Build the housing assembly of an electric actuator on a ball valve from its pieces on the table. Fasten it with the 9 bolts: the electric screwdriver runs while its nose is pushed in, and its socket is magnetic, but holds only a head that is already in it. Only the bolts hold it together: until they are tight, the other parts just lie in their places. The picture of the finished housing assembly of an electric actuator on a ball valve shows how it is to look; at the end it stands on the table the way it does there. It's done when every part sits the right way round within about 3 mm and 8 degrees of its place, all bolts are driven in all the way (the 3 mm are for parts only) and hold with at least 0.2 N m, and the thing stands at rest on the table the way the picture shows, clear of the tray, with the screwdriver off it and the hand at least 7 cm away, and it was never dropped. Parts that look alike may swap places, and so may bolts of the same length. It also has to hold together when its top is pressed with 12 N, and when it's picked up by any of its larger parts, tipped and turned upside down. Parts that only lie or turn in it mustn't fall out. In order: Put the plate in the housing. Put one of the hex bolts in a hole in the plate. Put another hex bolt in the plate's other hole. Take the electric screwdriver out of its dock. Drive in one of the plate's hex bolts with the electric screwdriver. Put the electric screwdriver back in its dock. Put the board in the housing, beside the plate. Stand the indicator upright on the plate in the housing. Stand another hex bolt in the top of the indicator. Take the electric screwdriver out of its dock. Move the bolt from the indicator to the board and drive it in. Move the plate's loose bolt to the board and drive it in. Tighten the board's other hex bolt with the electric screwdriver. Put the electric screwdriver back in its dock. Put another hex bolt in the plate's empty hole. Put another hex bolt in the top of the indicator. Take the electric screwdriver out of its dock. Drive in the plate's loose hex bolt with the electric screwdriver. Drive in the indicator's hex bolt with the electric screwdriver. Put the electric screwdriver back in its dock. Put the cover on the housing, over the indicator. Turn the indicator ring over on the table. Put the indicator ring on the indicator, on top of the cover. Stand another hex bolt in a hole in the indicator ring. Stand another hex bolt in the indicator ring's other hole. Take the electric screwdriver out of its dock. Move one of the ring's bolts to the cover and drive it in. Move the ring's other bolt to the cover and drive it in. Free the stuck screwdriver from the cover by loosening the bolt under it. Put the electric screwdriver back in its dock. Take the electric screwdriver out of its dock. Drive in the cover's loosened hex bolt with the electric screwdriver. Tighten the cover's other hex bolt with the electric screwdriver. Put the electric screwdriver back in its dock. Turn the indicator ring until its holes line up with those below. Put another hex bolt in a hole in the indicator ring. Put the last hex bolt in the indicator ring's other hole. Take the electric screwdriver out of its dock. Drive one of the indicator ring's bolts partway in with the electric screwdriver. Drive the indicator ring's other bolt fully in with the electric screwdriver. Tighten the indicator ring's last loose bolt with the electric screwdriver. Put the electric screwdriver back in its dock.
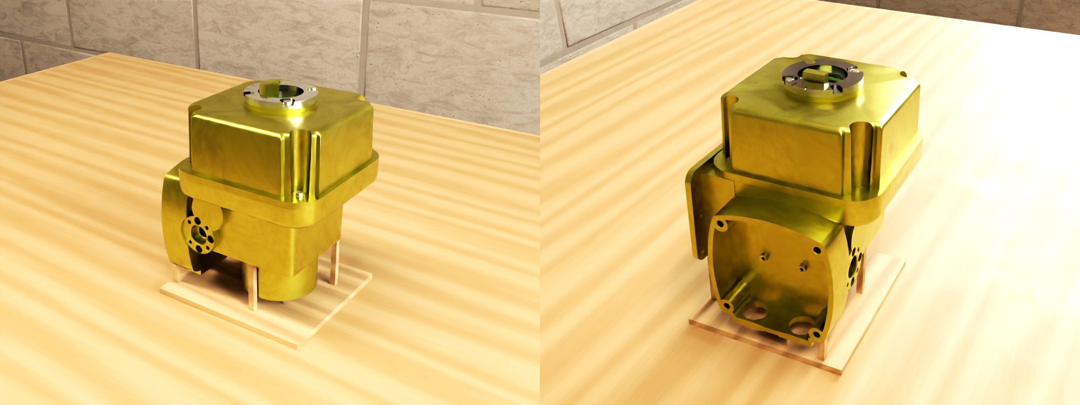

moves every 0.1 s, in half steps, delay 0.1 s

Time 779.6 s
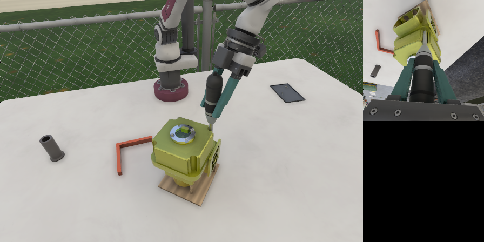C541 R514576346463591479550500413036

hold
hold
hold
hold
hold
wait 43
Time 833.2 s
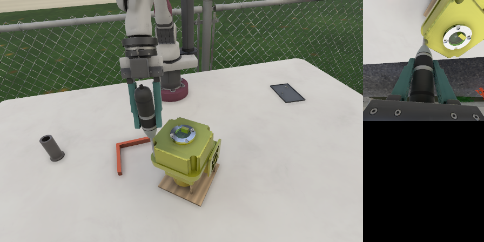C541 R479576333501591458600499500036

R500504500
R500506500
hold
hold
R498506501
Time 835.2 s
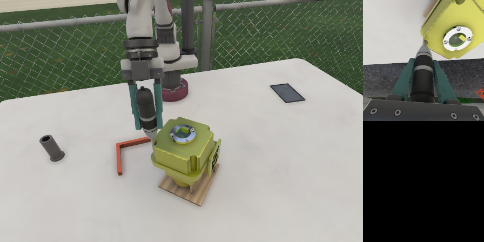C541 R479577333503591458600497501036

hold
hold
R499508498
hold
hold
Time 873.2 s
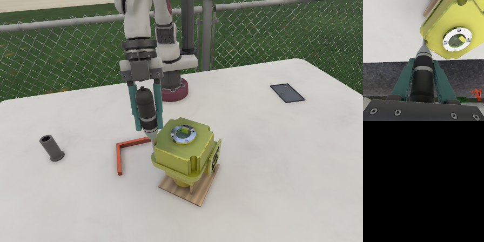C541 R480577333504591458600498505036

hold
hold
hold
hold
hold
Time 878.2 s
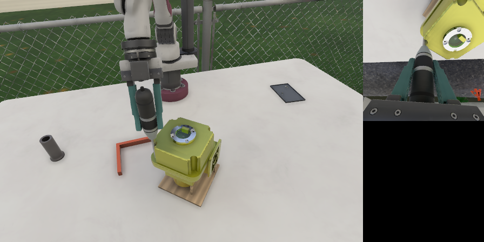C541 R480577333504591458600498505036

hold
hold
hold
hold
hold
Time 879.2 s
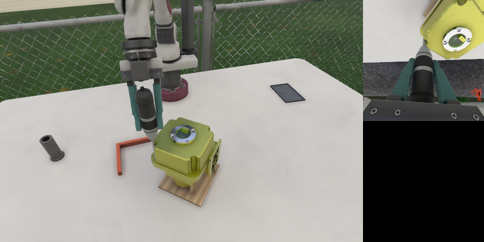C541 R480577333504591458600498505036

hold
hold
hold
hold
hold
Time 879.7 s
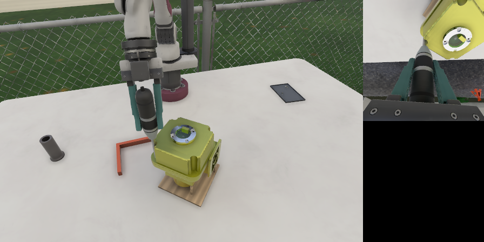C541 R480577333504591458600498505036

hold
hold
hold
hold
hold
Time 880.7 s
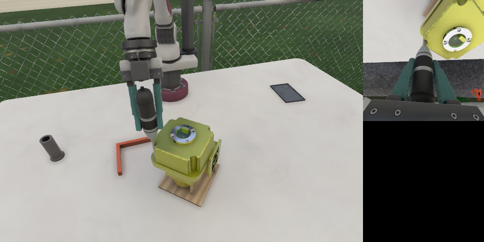C541 R480577333504591458600498505036

R501496502
R501498502
hold
hold
hold
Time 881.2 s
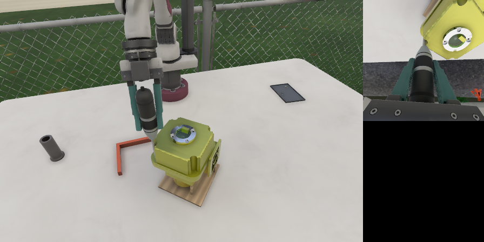C541 R480577333504591458600498505036

hold
hold
hold
hold
hold
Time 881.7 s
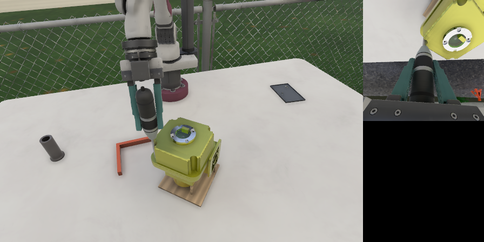C541 R480577333504591458600498505036

hold
hold
hold
hold
hold
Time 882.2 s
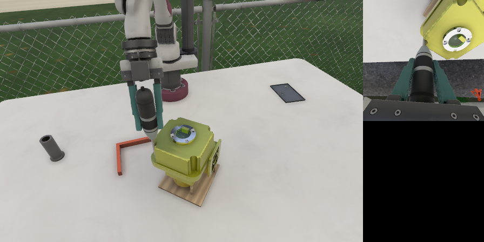C541 R480577333504591458600498505036

hold
R501498502501500502500
hold
hold
hold
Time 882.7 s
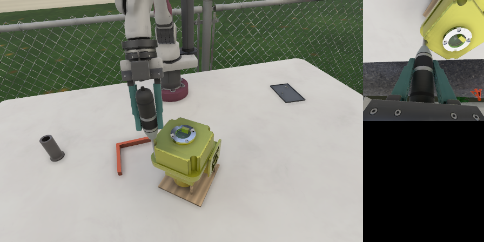C541 R480577333503591458600499505036

hold
hold
hold
R500498500501498502500
R500498500500492500500
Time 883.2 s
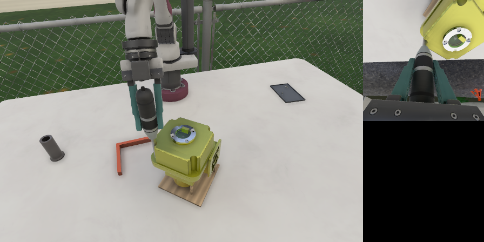C541 R480577333504591458600499506036

R501498502500484500500
R501498502501474502500
R501498502501472502500
R501496502501482502500
hold
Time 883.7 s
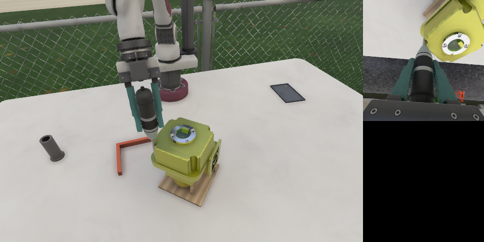C541 R480577333512591459597498524036

hold
hold
hold
hold
hold
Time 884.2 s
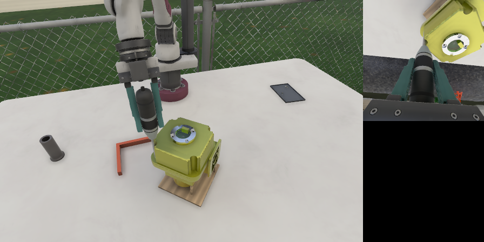C541 R480577333512591459597498524036

hold
hold
hold
hold
hold
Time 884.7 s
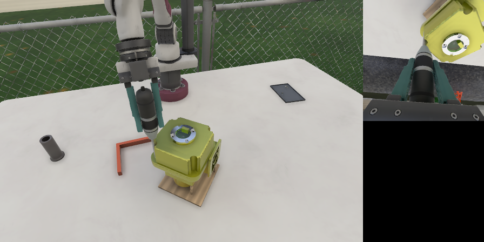C541 R480577333512591459597498524036

hold
hold
R500496500501498502500
R501498502501486502500
R501498502501474502500
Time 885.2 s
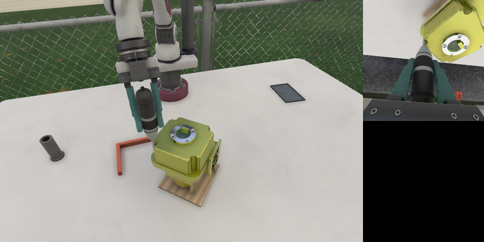C541 R480577333513591460596498528036

R501498502501468502500
R501498502501470502500
R501498502499480503500
hold
hold
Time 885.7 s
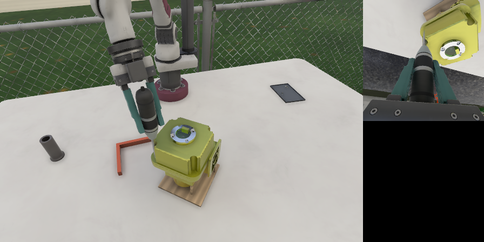C541 R481577333521590463588499547036

hold
hold
hold
hold
hold
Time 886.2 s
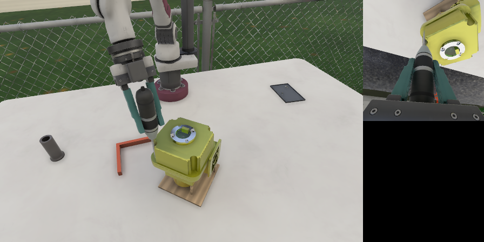C541 R481577333521590463588498547036

hold
hold
hold
hold
hold
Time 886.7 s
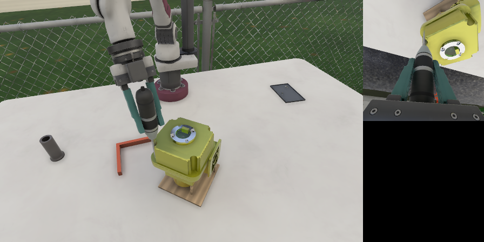C541 R481577333521590463588499547036

hold
hold
hold
hold
hold
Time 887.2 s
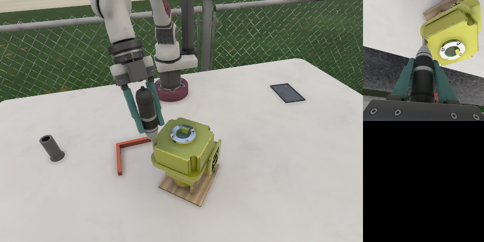C541 R481577333521590463588499547036

hold
hold
hold
hold
hold
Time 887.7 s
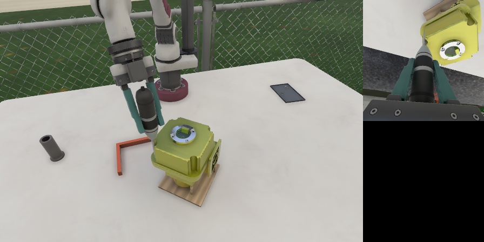C541 R481577333521590463588498547036

hold
hold
hold
hold
R500496500500500504500
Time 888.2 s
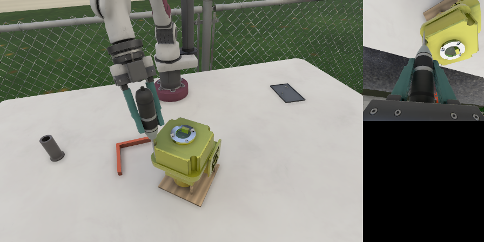C541 R481577333521590463588498547036

hold
hold
hold
hold
hold
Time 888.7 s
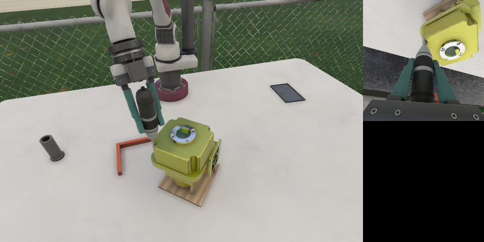C541 R481577333521591463588499547036

hold
hold
hold
hold
hold
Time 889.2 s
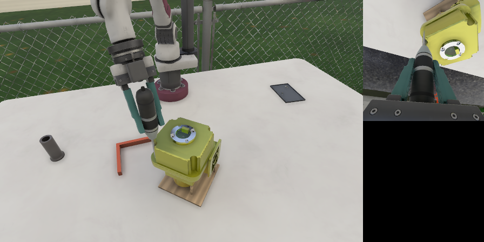C541 R481577333521591463588499547036

hold
hold
hold
hold
hold
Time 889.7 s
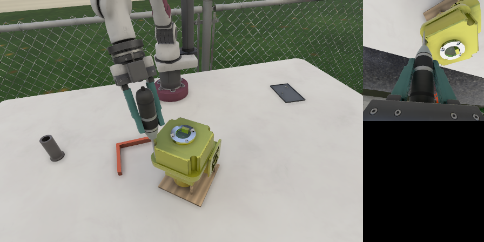C541 R481577333521591463588499547036

R498496501499500503500
hold
hold
hold
hold
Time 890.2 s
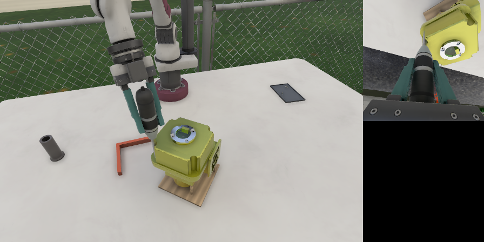C541 R481577333521590463588499547036

hold
hold
hold
hold
hold
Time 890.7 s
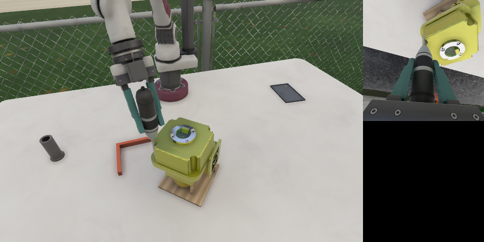C541 R481577333521590463588499547036

hold
hold
hold
hold
R500494500
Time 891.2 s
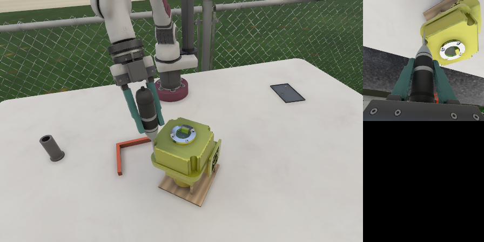C541 R481577333521590463588499547036

R500492500
hold
R498490501
hold
hold
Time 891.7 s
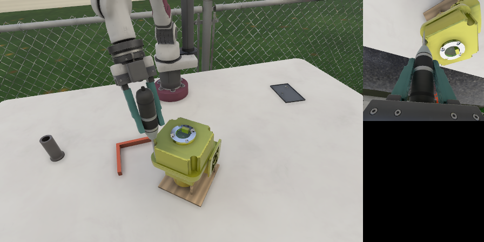C541 R481577333521590463588499547036

hold
hold
hold
hold
hold
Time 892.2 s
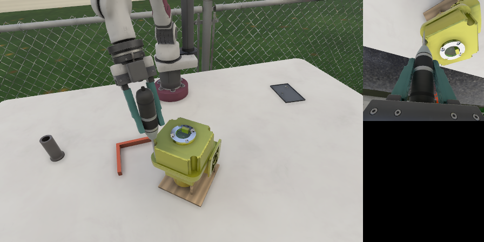C541 R481577333521590463588499547036

hold
hold
hold
hold
hold
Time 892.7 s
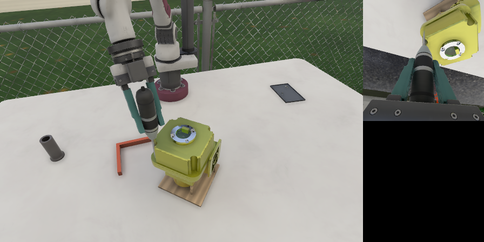C541 R481577333521590463588499547036

hold
hold
hold
hold
hold
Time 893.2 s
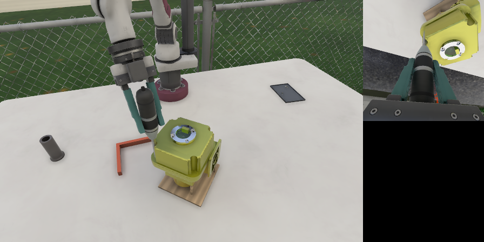C541 R481577333521590463588499547036

hold
hold
hold
R498490501
hold
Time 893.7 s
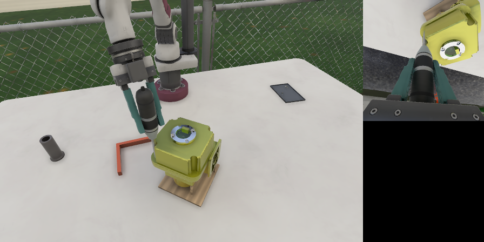C541 R481577333521591463588498547036

hold
hold
hold
hold
hold
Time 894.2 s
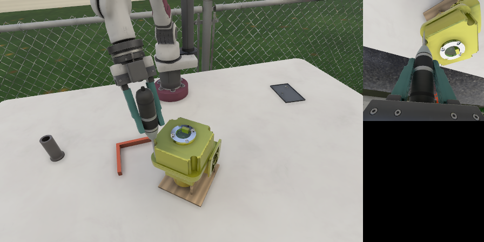C541 R481577333521591463588499547036

hold
hold
hold
hold
hold
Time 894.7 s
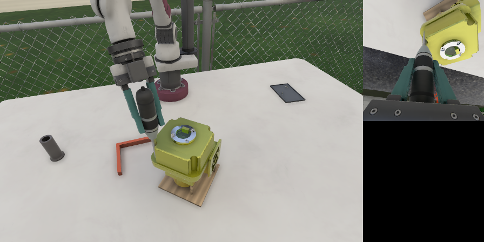C541 R481577333521591463588498547036

hold
hold
hold
hold
hold
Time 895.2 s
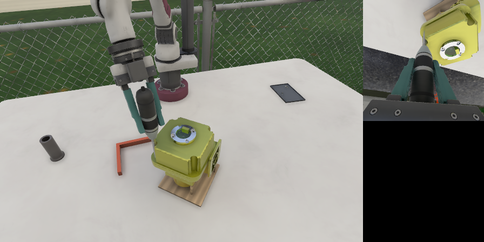C541 R481577333521590463588498547036

hold
hold
hold
hold
hold
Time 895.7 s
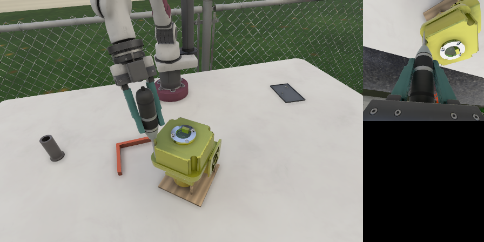C541 R481577333521591463588498547036

hold
hold
hold
hold
hold
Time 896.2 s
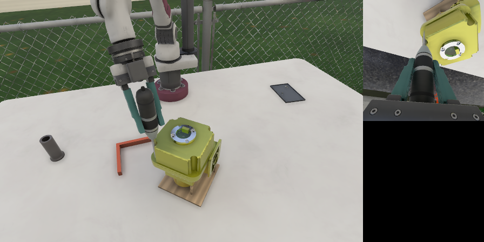C541 R481577333521591463588498547036

hold
hold
hold
hold
hold
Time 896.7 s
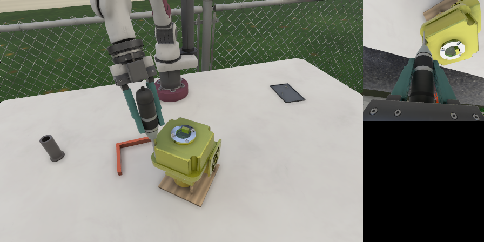C541 R481577333521591463588498547036

hold
hold
hold
hold
R498492501
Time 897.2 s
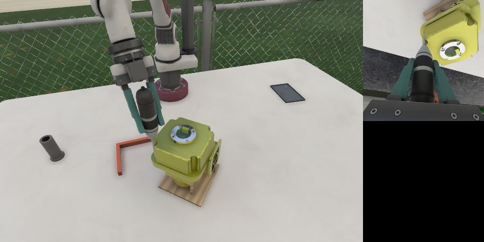C541 R481577333521591463588498547036

hold
R499494503499496503500
R501494502499482503500
R502492504499460503500
R503494505499428503500
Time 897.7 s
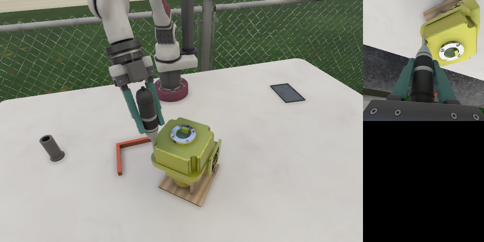C541 R481577334526590466581499559035

R504494507499404503500
R503494505499400503500
R504494503498416501500
R500496500496448500500
R499496498496478500500
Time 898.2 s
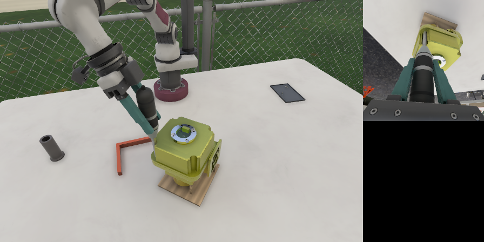C541 R482577336541591493520499598035

R501496497
hold
hold
hold
hold
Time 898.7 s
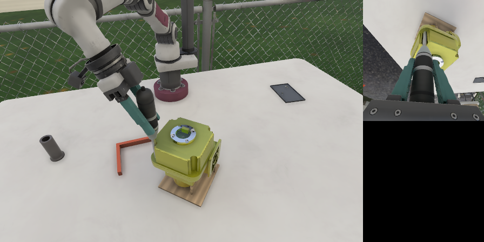C541 R482577335541591493517499598035

hold
hold
hold
hold
hold
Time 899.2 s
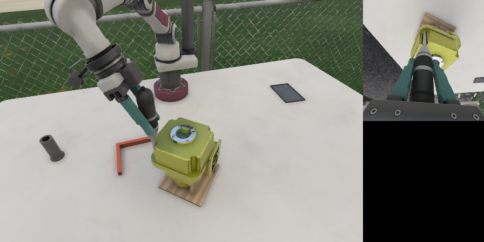C541 R482577335541591493517499598035

hold
hold
hold
hold
hold
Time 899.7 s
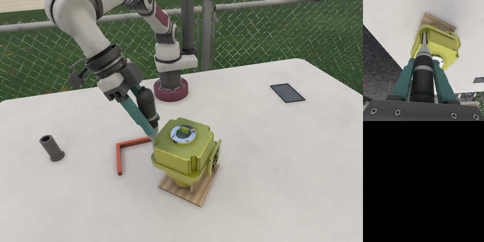C541 R482577335541591493517499598035

hold
hold
hold
hold
hold
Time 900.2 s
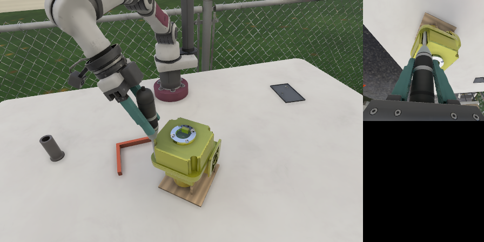C541 R482577335541591493517500598035

hold
hold
hold
hold
hold
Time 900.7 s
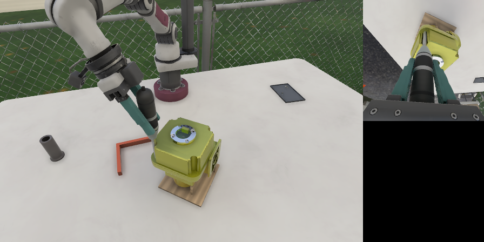C541 R482577335541591493517499598035

hold
hold
hold
hold
hold
